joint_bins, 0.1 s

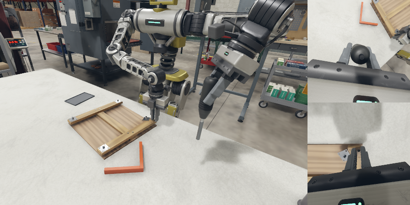R joints 57 -18 -93 64 59 -83 -101, 324 172 44, -1 0 -100, -9 100 0, 12. L joints 101 76 -95 82 111 -80 -50, 475 427 304, 24 -35 -91, -82 -57 1, 36. Torso joints 453. Base. Camera 857 522 481, -73 -49 -48, -58 82 4

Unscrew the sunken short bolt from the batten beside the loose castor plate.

126 128 131 128 124 126 150 27 128 128 128 128 128 128 128 58 128 128 128 128
